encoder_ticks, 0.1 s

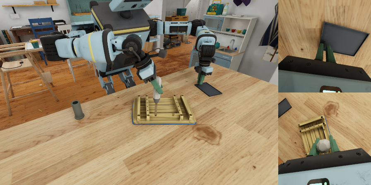R joints 130 39 -92 91 95 -61 2, 631 -129 184, 33 40 -85, 78 -63 1, 30. L joints 127 53 -108 97 -89 76 -61, 536 314 31, 0 0 -100, 96 -27 0, 10. Torso joints 334. Base. Camera 1020 -490 506, -70 46 -55, 56 83 -1
3527,2492,999,3088,3131,1349,2066,30,3489,2646,820,3156,1031,2908,1349,10,334,0,0,2048

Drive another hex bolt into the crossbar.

3526,2492,1000,3087,3134,1349,2064,0,3487,2646,820,3155,1030,2907,1349,10,334,0,0,2048
